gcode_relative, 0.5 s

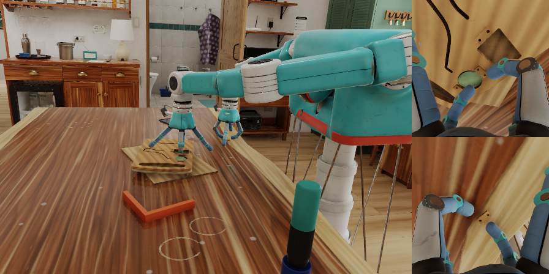R 322 -276 769, 0 -1 -100, -94 33 0, 27, tips 0 -20 111, 96 0 109, 0 20 111, -90 0 114. L 520 -25 811, 0 -1 -100, -10 -99 1, 26, tips 0 20 111, 96 0 109, 0 -20 111, -92 0 112. Base. Camera 577 951 1166, -13 -94 -30, -99 12 5

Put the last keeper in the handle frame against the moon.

T1 G91 G1 X-9.3 Y3.5 Z1.7 A0.0 B0.0 C0.0 S26.3
